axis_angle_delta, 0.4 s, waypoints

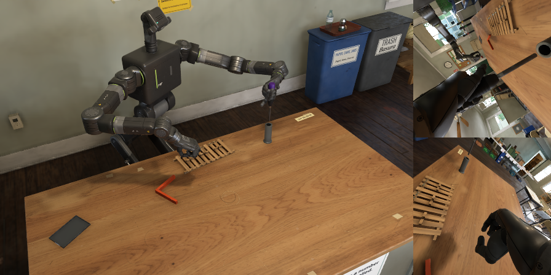R 482 -308 935, 0 0 -100, 71 71 0, 3, tips 18 34 106, 18 60 108, 6 43 75, -10 40 66, -21 39 59. L 656 167 1043, 74 -61 -28, 65 75 8, 0, tips 64 -96 79, 21 -29 73, 5 -27 62, -11 -25 57, -29 -45 74. Base. Camera 1346 -1277 2001, -50 63 -59, 81 59 -5

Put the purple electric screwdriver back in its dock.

right position: 0.0 0.0 0.0; thumb: 0.0 0.0 -0.1; index: 0.0 0.0 0.0; middle: 0.0 0.0 0.0; ring: 0.0 0.0 -0.1; little: 0.0 0.0 0.0
left position: -0.1 0.6 -5.9; rotation: -1.00 0.00 0.00 0.5; thumb: 0.0 0.0 0.1; index: 0.1 0.0 -0.4; middle: 0.0 -0.1 -0.1; ring: 0.0 -0.1 -0.2; little: 0.0 0.0 0.0
base: 0.0 0.0 0.0
